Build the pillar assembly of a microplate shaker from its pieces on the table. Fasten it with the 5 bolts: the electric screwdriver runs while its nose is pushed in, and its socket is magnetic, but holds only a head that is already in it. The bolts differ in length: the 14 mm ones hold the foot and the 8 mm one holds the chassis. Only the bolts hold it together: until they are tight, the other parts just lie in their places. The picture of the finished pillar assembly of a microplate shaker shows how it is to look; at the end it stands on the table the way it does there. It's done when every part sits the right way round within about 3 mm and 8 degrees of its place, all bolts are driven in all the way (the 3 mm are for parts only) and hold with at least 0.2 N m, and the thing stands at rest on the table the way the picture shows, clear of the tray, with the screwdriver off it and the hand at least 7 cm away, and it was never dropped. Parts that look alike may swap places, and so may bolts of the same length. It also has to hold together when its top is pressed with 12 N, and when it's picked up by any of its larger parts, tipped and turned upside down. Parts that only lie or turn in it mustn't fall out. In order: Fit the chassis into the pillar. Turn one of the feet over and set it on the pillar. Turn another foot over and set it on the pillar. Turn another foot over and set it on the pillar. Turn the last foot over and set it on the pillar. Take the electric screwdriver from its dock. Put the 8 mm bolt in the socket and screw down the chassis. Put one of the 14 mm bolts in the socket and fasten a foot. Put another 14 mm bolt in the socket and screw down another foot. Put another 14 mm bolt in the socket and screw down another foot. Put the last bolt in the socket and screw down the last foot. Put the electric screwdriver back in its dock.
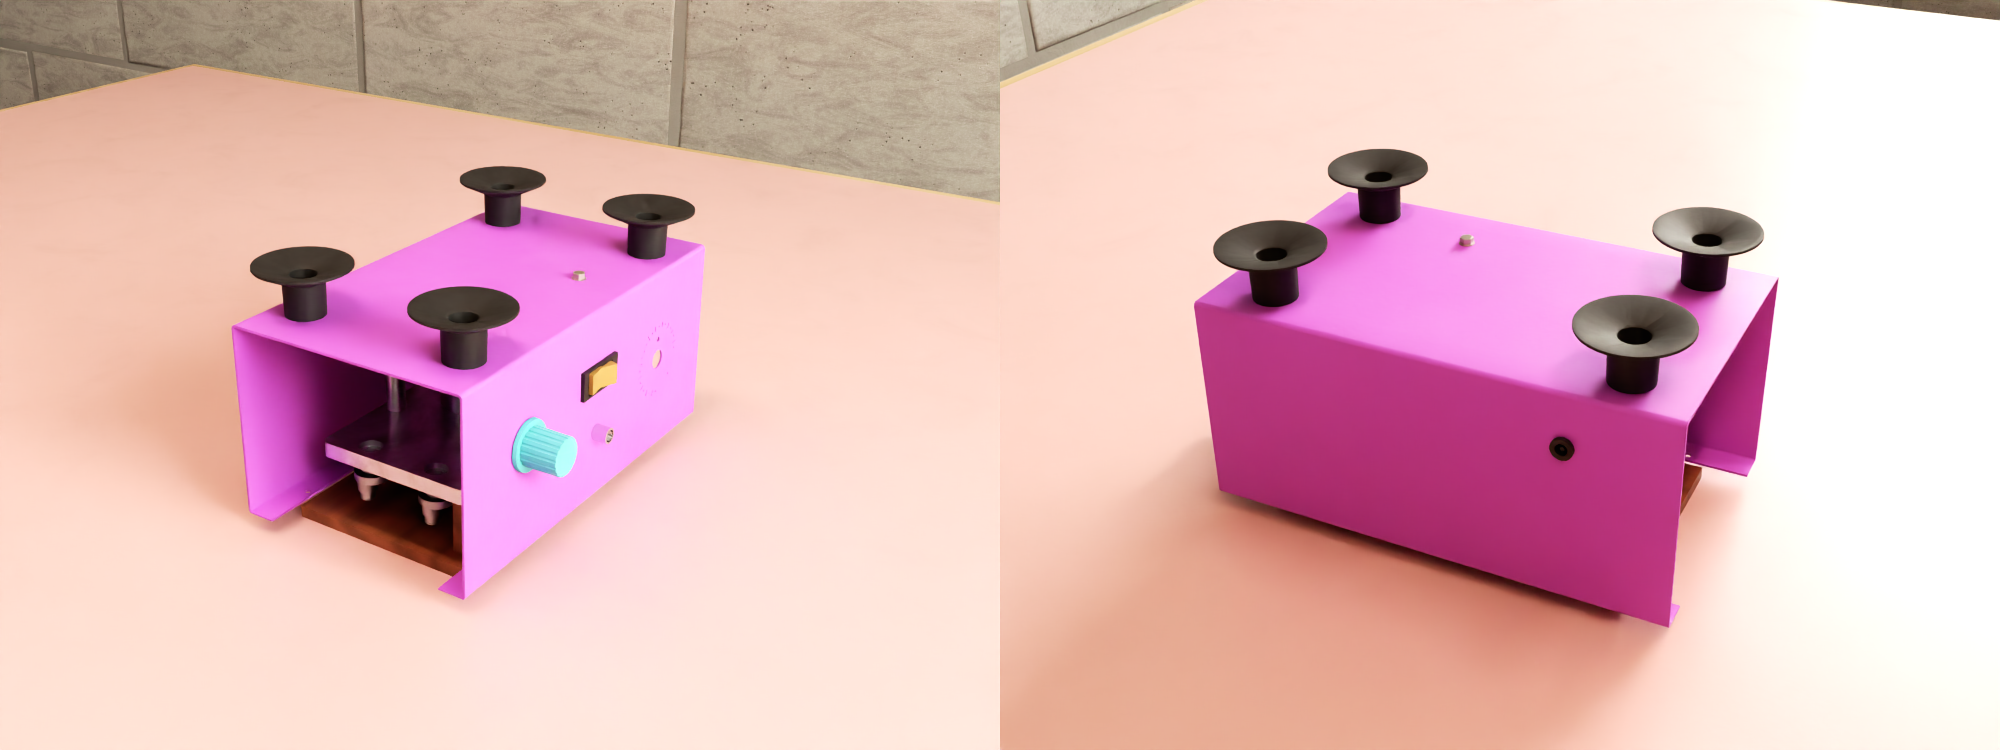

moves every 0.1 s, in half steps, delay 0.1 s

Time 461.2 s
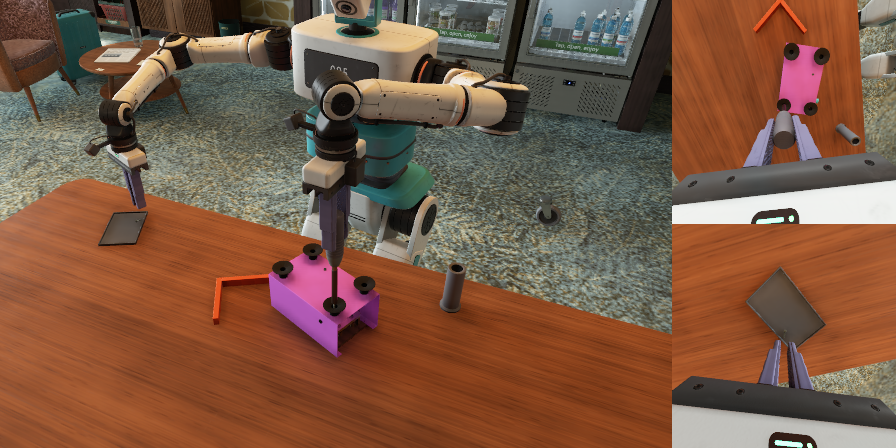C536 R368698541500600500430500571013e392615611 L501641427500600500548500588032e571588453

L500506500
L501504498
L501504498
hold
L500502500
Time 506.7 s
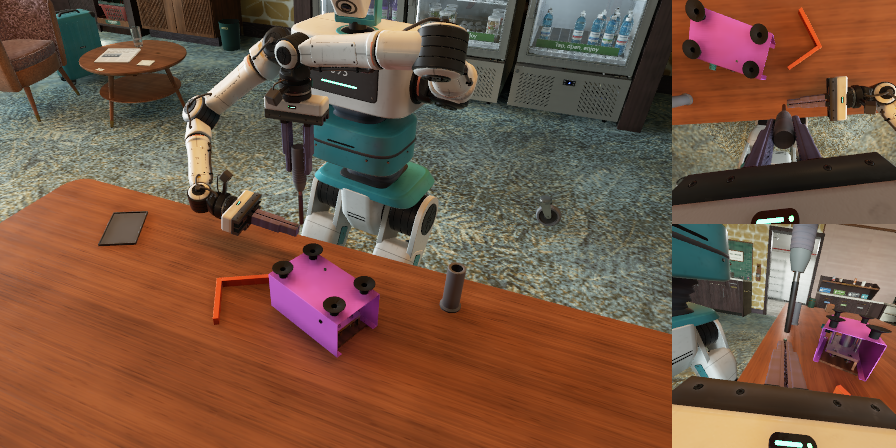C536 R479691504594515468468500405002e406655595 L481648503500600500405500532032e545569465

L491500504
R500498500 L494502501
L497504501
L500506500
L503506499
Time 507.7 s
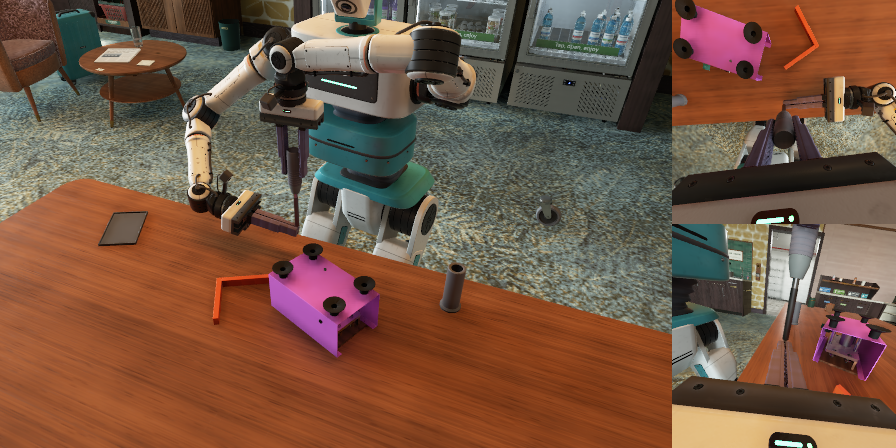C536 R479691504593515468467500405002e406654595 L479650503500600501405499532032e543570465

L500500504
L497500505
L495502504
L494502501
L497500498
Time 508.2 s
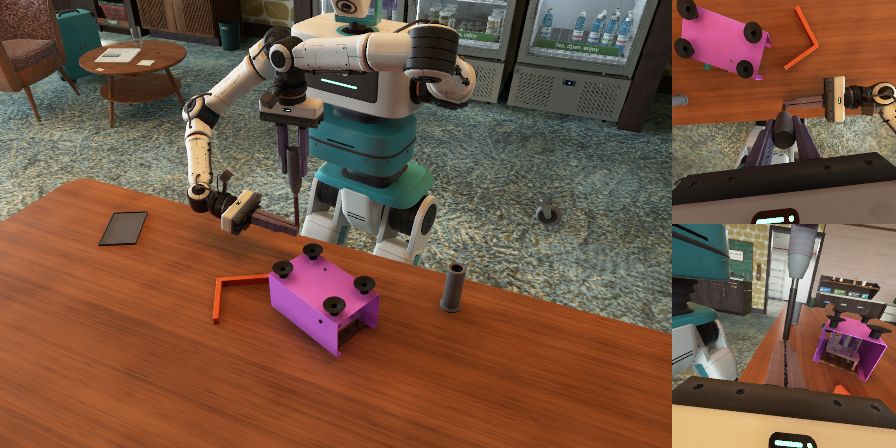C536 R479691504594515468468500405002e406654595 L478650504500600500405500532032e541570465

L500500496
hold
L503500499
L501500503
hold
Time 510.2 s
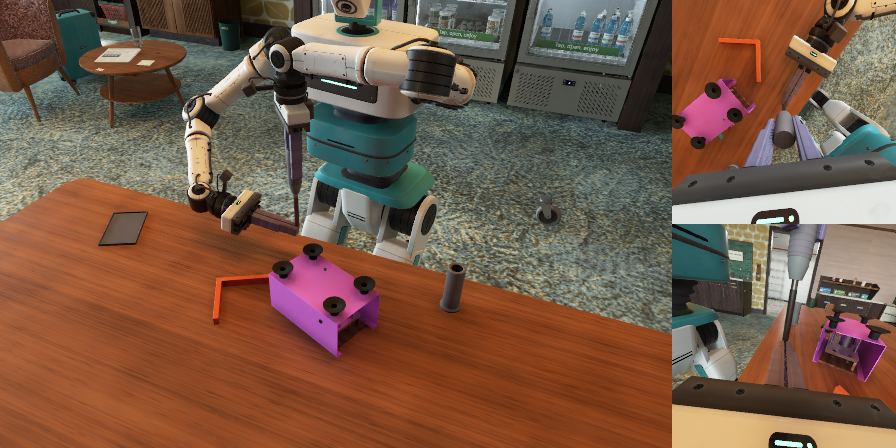C536 R479691504594515468468500405002e406654595 L478650504500600500480500598032e541577462

L500500500500614500500e498524492
L501500498500582500500
L500500500500536500500
hold
hold
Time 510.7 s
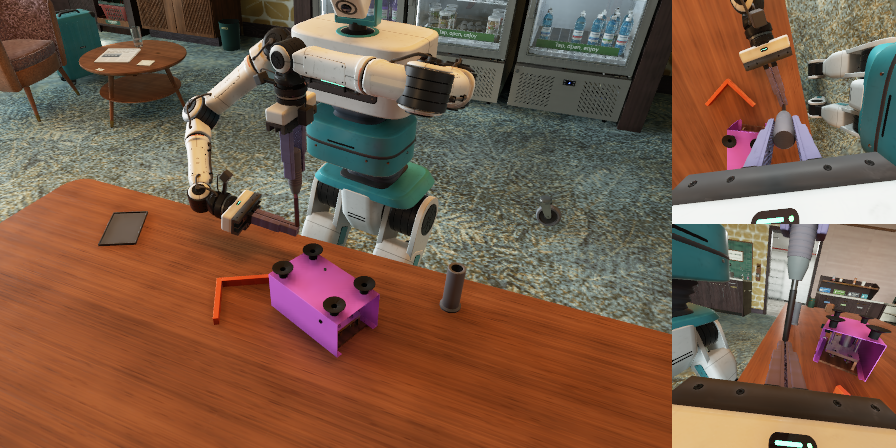C536 R479691504594515468467500405001e406655595 L478651504500600500548500588032e540583460

hold
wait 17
R500500500500498500515
R500500500500498500512
R500500500500500500500
L500498500
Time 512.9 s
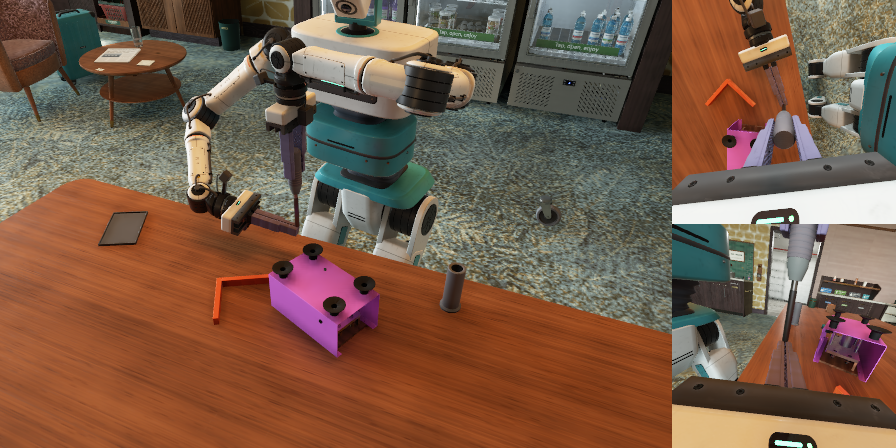C536 R479691504594515469468500405001e406655595 L478651504500600500548500588032e540583460

hold
hold
hold
R494500501
R485498505 L500496500
R470496510503500502500 L500488500
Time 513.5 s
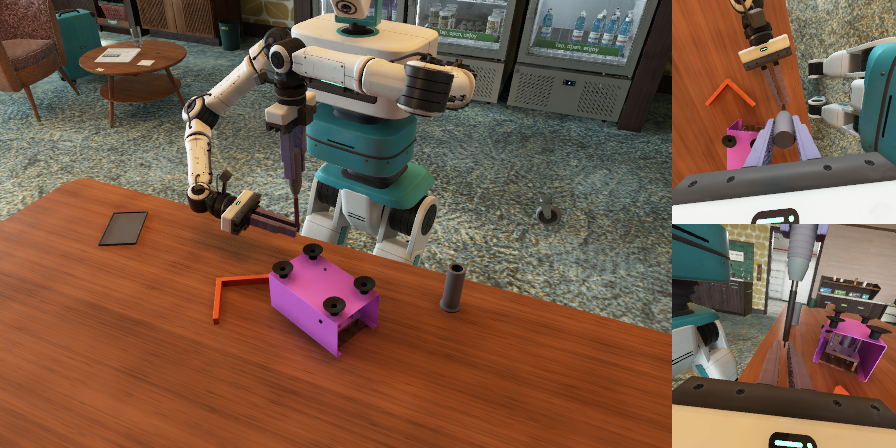C536 R479691504594515468468500405013e405655595 L478651504500600500548500588032e540583460

R458494514507502507500 L502478497
R447486521518504516500 L509464486
R441476527527504524500 L518452476
R433468531535508534500 L529446454
R427464537539510539500 L538448439
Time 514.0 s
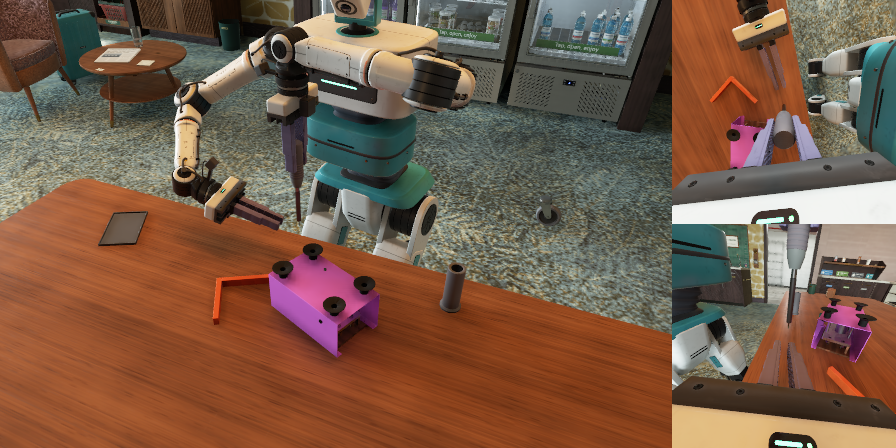C536 R466688508590529469465508407013e399644601 L480644501500600500548500588032e543580460

R422460538540514542500 L546458427
R416460540540516542500 L550468420
R415462541540518542500e487430520 L551476419e574506487
R419464543539520543500 L550480420
R422462541536522544500 L547484421
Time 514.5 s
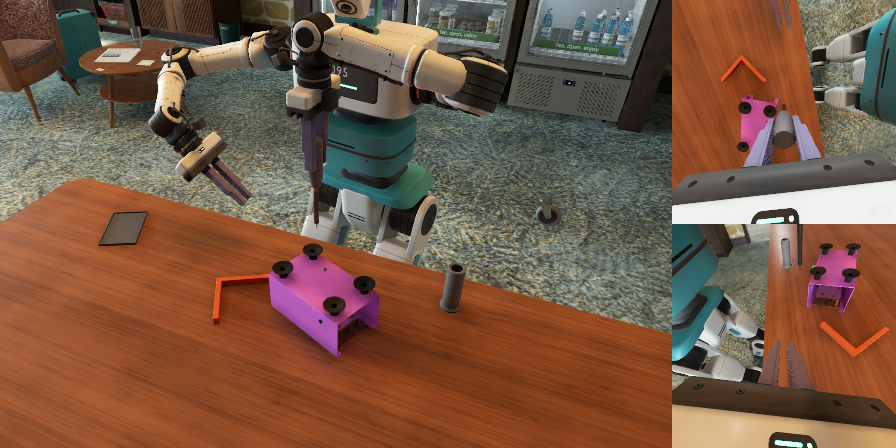C536 R445677519566571476446524419013e392622609 L493633481500600500548500588032e562580456

R423462539533524545500 L547488421
R422460538531526545500 L550490420
R420458537528526546500 L550494420e558502506
R420458537525526544500 L549500422e555494511
R428462535521524542500 L547504425
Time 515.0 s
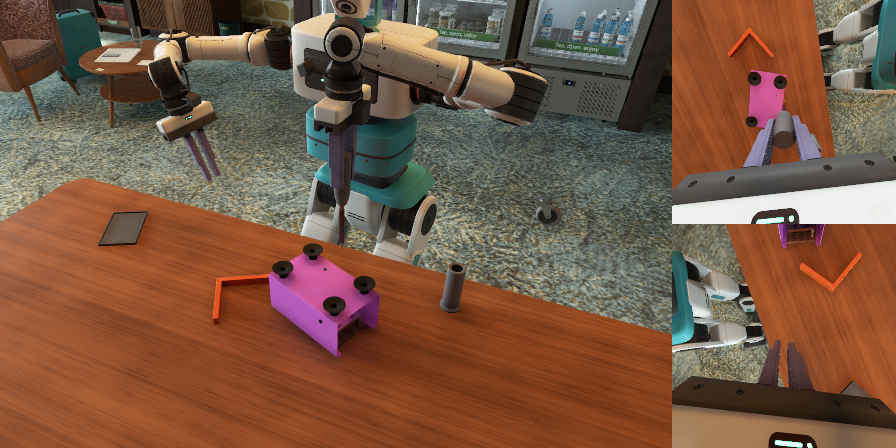C536 R423666529526596490420515442013e391612610 L506630460500600500548500588032e579584455

R449470529516518531500 L542516437
R469480519511512521500 L535524449
R485492509 L521522466
L510516480
hold
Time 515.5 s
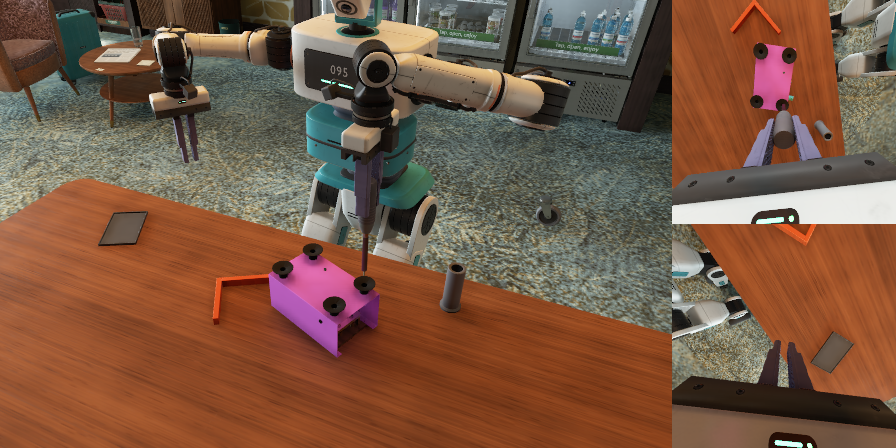C536 R411659536500600499410500456013e391608607 L516635444500600500548500588032e588588456

R502500501
L500498500
hold
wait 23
L499502502
L498510503
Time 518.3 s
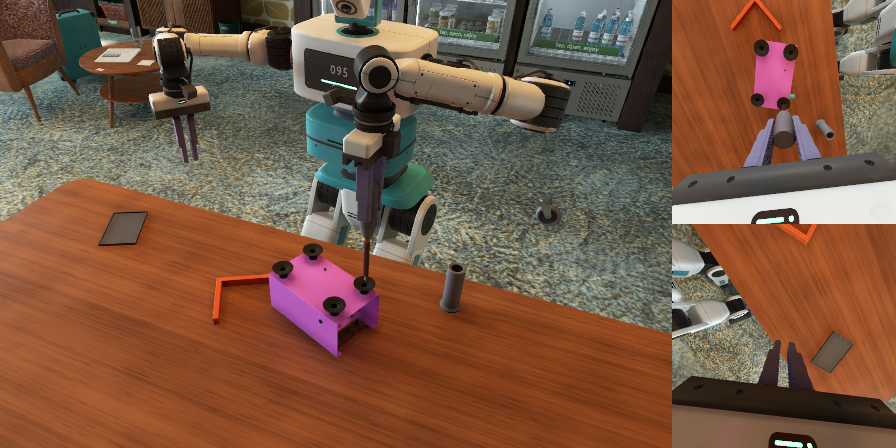C536 R411659536500600500410500455013e391608607 L517636443500600500548500588032e589588456

L497514501
L498514499
L498512499
L500508500
L500506500
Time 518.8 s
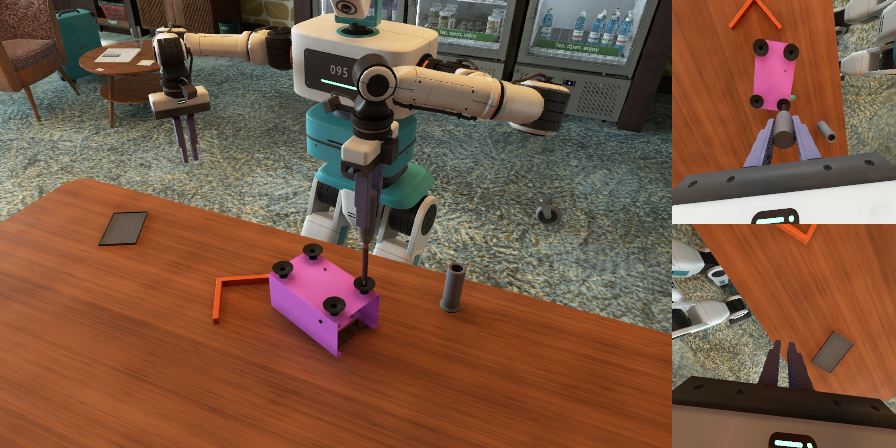C536 R411659536500600500410500455013e391608607 L516640443500600500548500588032e589590456

L500506500
L500506500
L500504500
L500504500
L500504500
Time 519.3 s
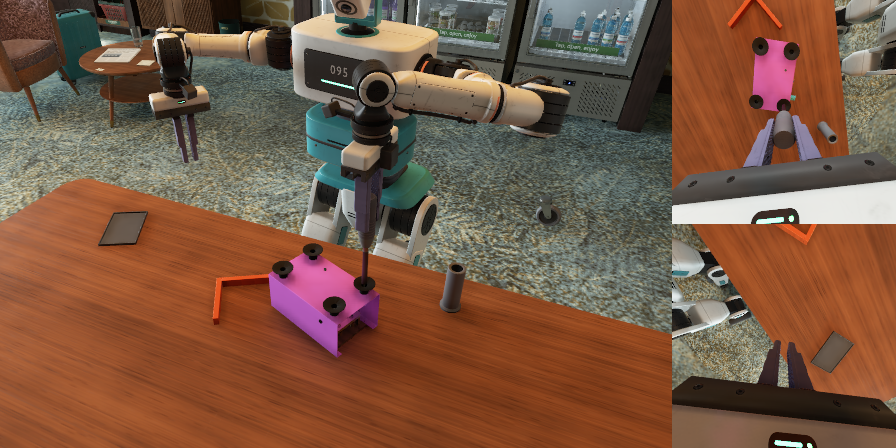C536 R411659536500600500410500455013e391608607 L516642443500600500548500588032e589590456

L500504500
hold
hold
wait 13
L502498501
L502500501
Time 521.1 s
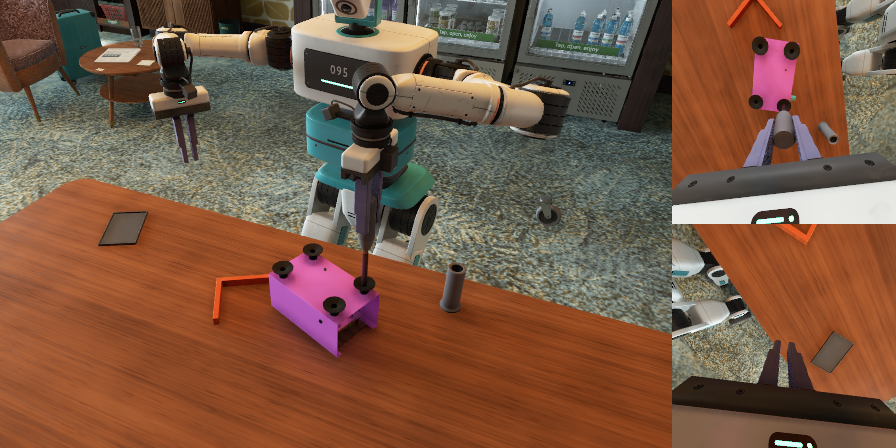C536 R411659536500600500410500455013e391608607 L516643443500600500548500588032e589591455

hold
L501502498
L500504500
L502506501
L502504501
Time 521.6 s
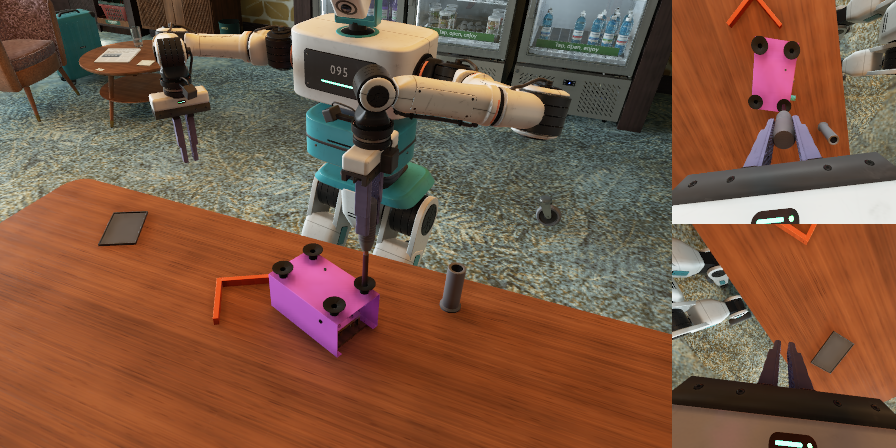C536 R411659536500600500410500455013e391608607 L517644443500600500548500588032e589591455

L500502500
L500502500
hold
hold
hold
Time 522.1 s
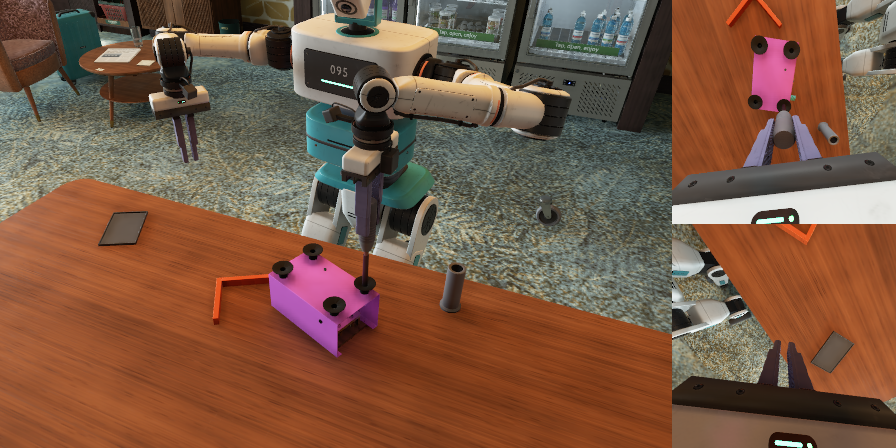C536 R411659536500600500410500455013e391608607 L517644443500600500548500588032e590591455

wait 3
L500500500
L500496500
L499496502
Le499492502
L497498501
L498500499
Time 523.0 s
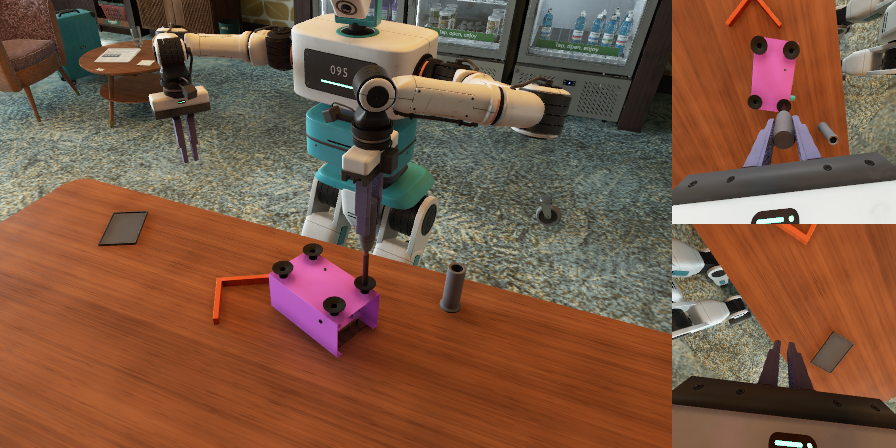C536 R411659536500600500410500455013e391608607 L517644443500600500548500588032e590591456

L499502497
L502500497
hold
L502500501
L500500504
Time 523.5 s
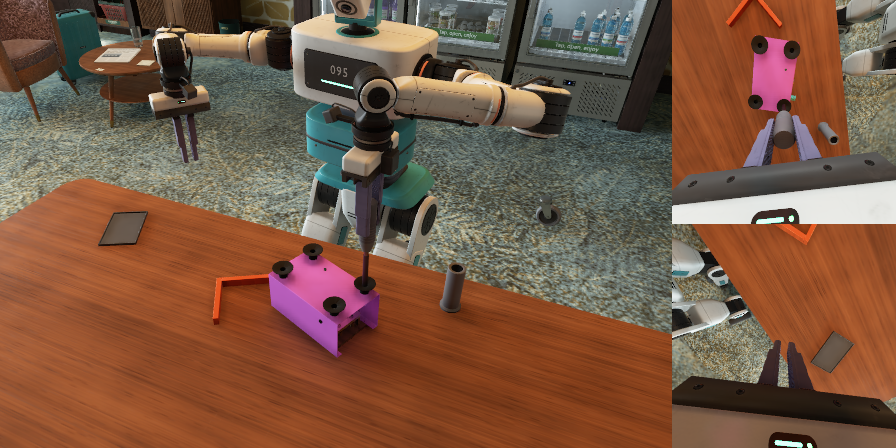C536 R411659536500600500410500455013e391608607 L517644443500600500548500588032e590591456

hold
L499500502
L497500501
L496500500
L497500498
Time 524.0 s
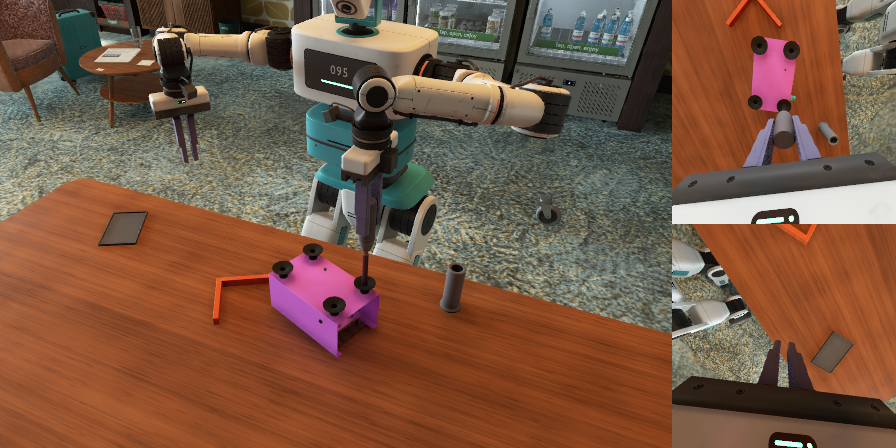C536 R411659536500600500410500455013e391608607 L516644443500600500548500588032e589591456

L500500496
hold
L504500498
hold
L502500501
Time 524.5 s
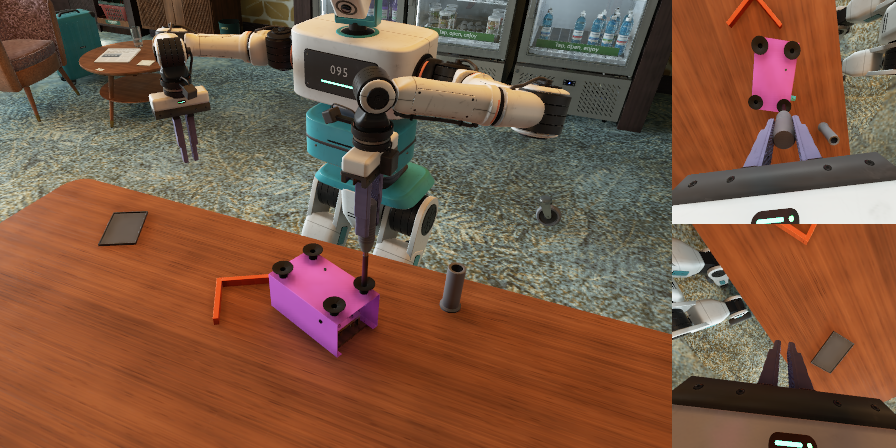C536 R411659536500600500410500455013e391608607 L516644442500600500548500588032e589591456

L499500502
hold
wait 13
L500502500
L500506500
L500508500
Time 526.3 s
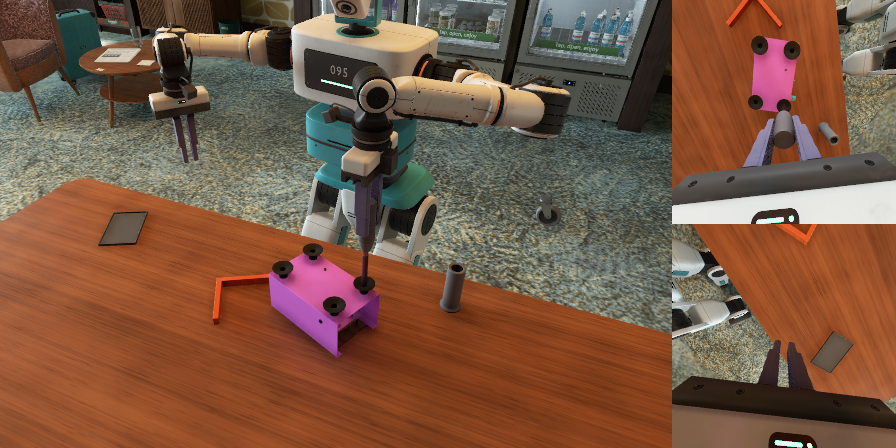C536 R411659536500600500410500455013e391608607 L516644443500600500548500588032e589591456

L500510500
L501512498
hold
L500510500
L500510500
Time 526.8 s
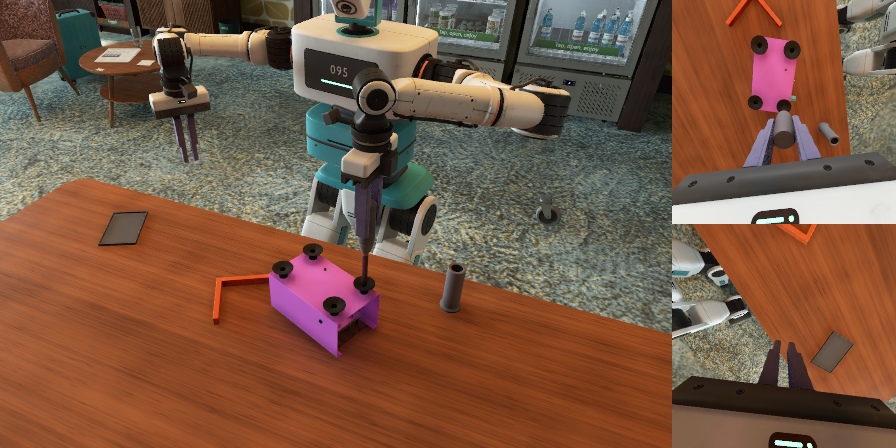C536 R411659536500600500410500455013e391608607 L516645443500600500548500588032e589591455

hold
hold
hold
hold
hold
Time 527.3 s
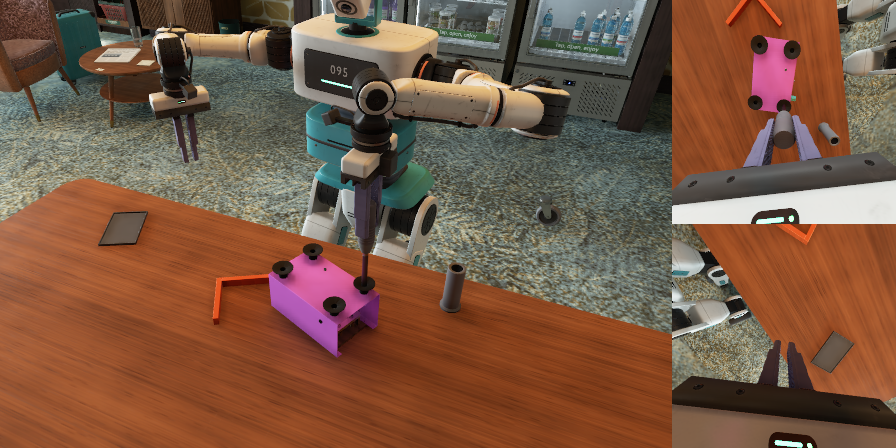C536 R411659536500600500410500455013e391608607 L516645443500600499548500588032e589591455

hold
hold
hold
hold
hold
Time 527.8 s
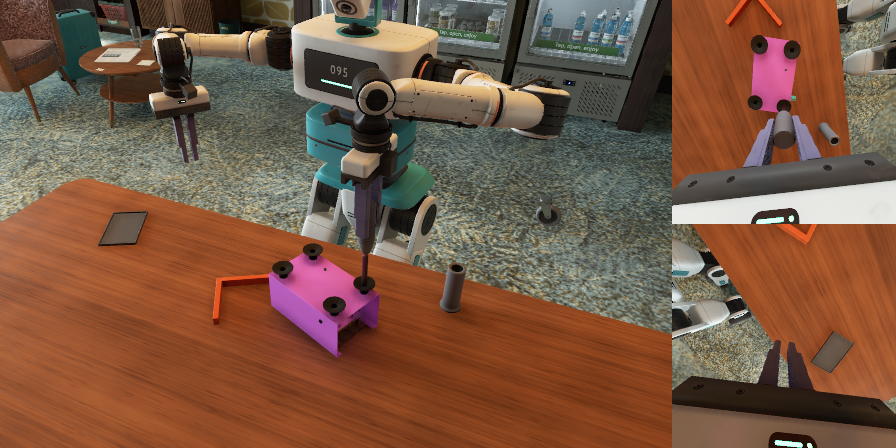C536 R411659536500600500410500455013e391608607 L516645443500600499548500588032e589591455

hold
hold
hold
hold
hold
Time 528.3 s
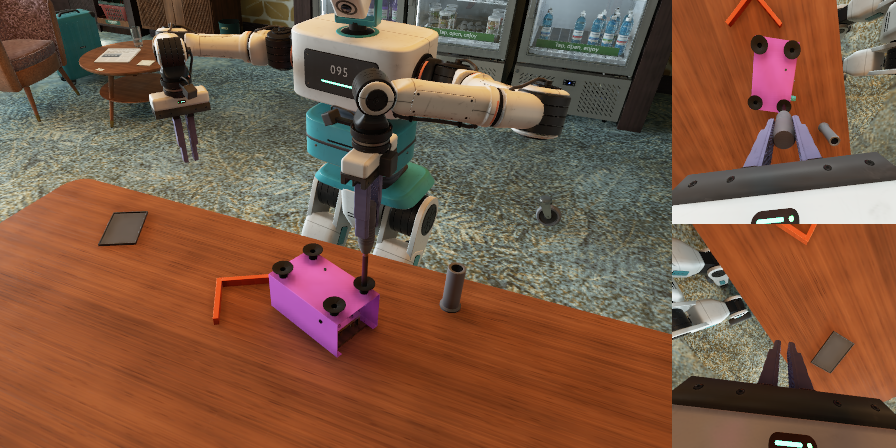C536 R411659536500600500410500455013e391608607 L516645443500600499548500588032e589591455

hold
hold
hold
hold
hold
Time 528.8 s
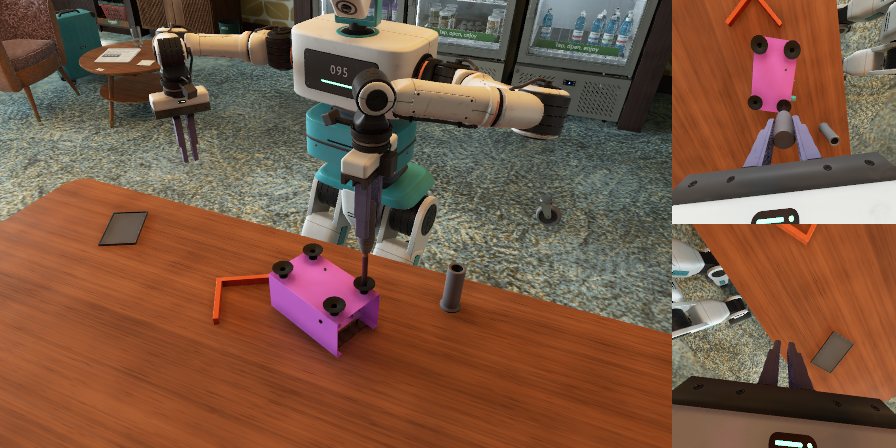C536 R411659536500600500410500455013e391608607 L516645443500600500548500588032e589591455

hold
hold
hold
hold
L501508498
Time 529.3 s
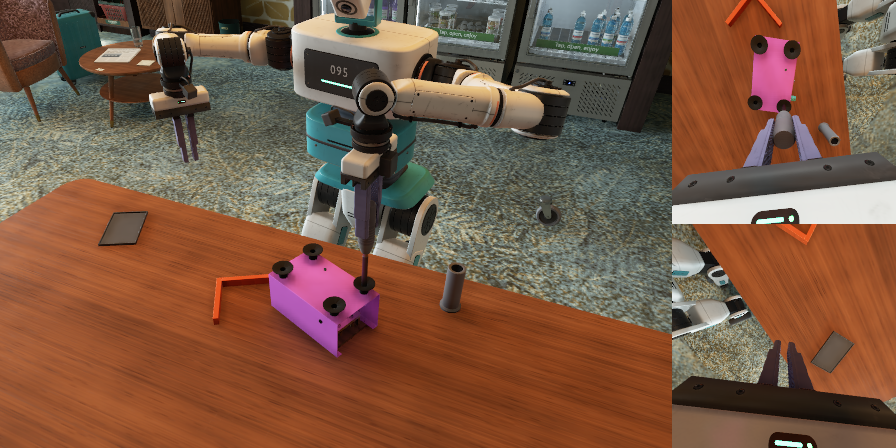C536 R411659536500600500410500455013e391608607 L516645443500600500548500588032e589591455

L500508500
hold
hold
hold
hold
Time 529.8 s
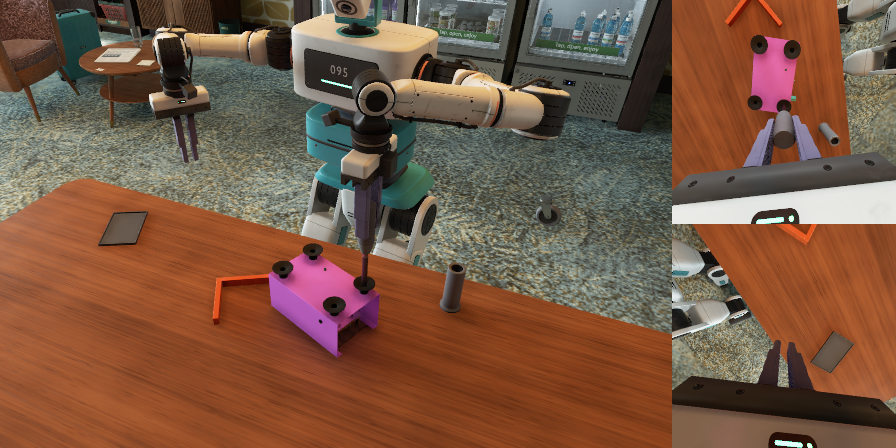C536 R411659536500600500410500455013e391608607 L516646443500600499548500588032e589591455

hold
hold
hold
hold
hold
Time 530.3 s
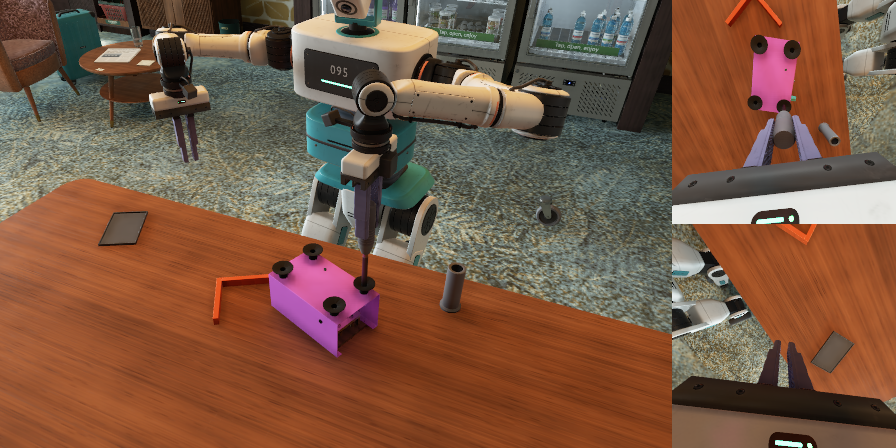C536 R411659536500600500410500455013e391608607 L516646443500600499548500588032e589591455

hold
hold
L500508500
hold
L500508500
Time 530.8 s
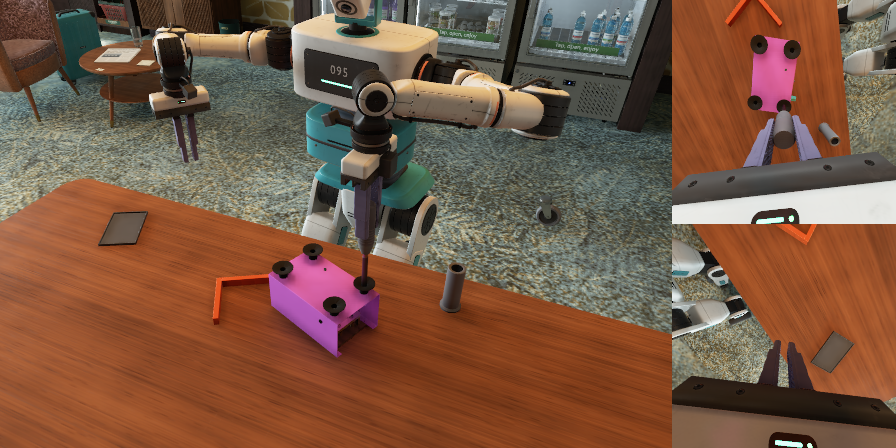C536 R411659536500600500410500455013e391608607 L516646443500600499548500588032e589591455

hold
hold
L500508500
hold
hold
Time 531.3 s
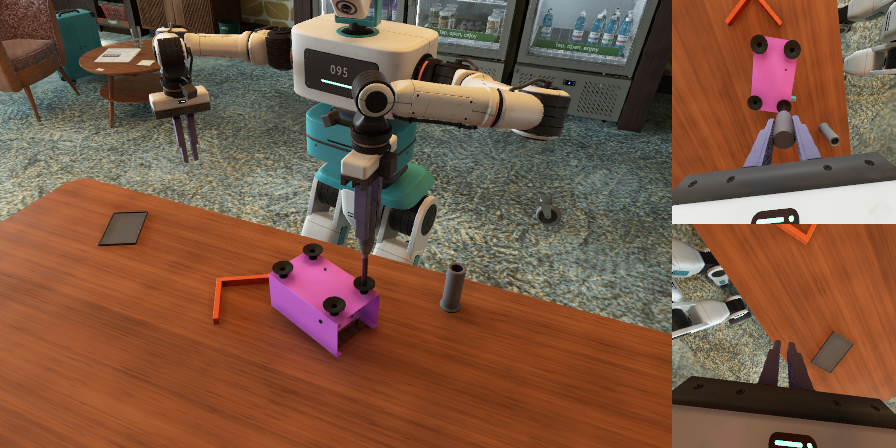C536 R411659536500600500410500455013e391608607 L516646443500600499548500588032e589592455

hold
hold
hold
L501508498
hold
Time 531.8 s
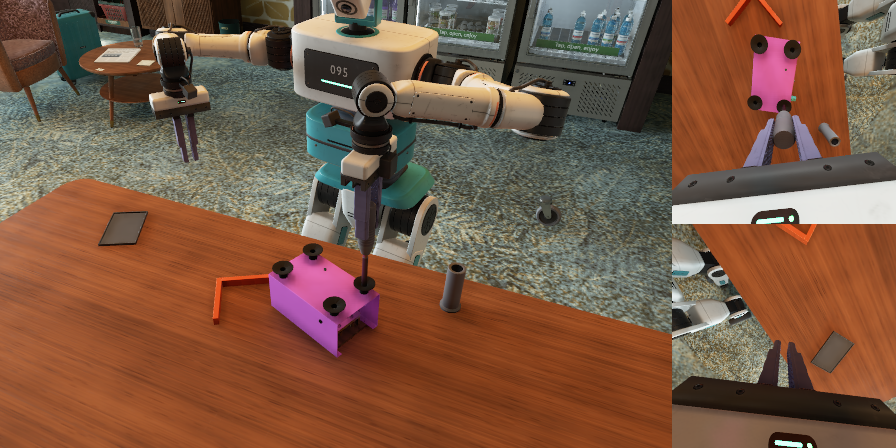C536 R411659536500600500410500455013e391608607 L516646443500600499548500588032e589592455

hold
hold
hold
hold
hold
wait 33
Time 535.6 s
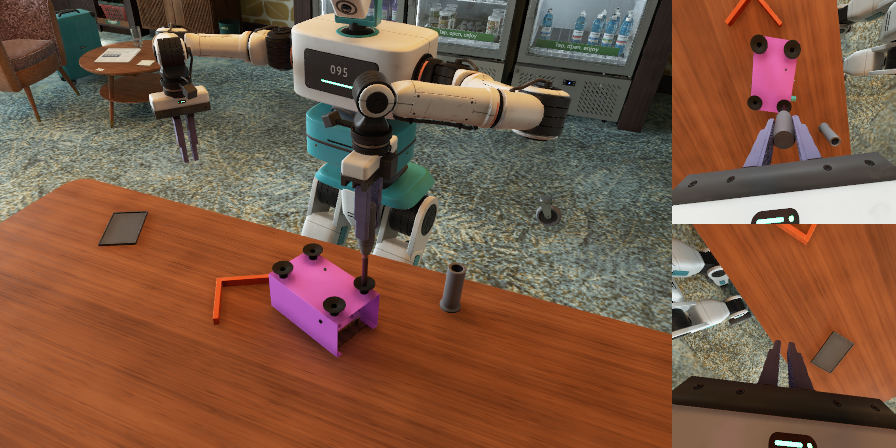C536 R411659536500600500410500455013e391608607 L516646443500600500548500588032e590592455

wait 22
L500504500
L500502500
L500500500
L501496498
L501494498
L500488500
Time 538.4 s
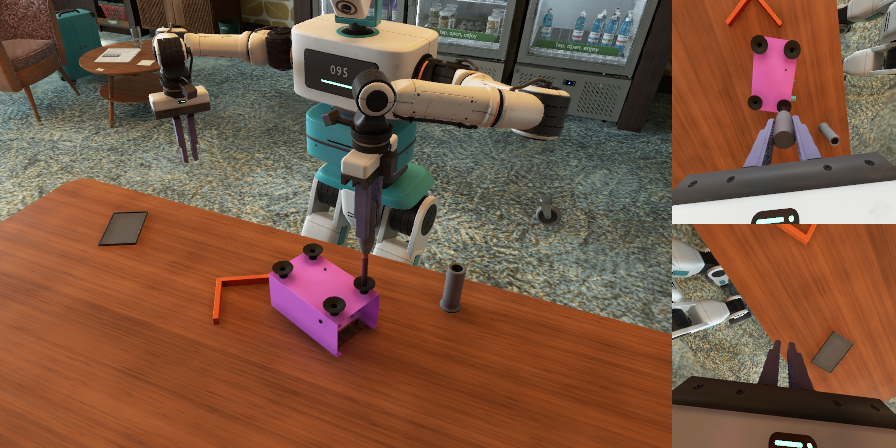C536 R411659536500600500410500455013e391609607 L516646443500600500548500588032e589591455

L500478500
L500468500
L500462500
L500460500
L501464498
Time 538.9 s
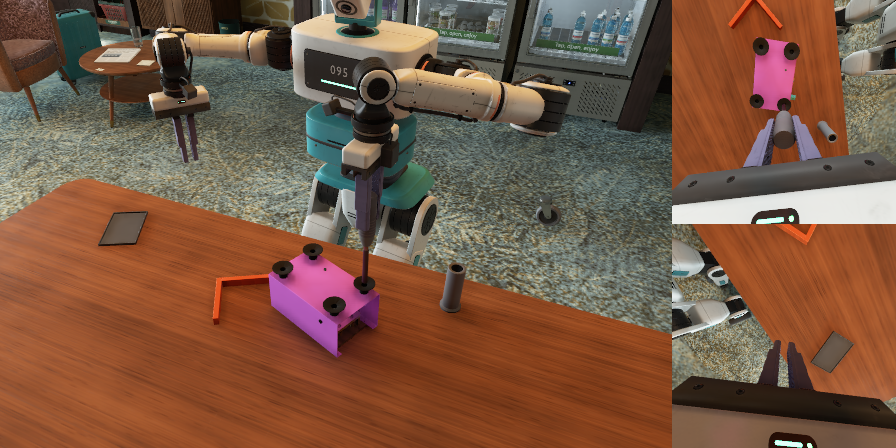C536 R411659536500600500410500455013e391608607 L516640443500600500548500588032e589589456

L501472498
hold
L500494500
L500498500
hold
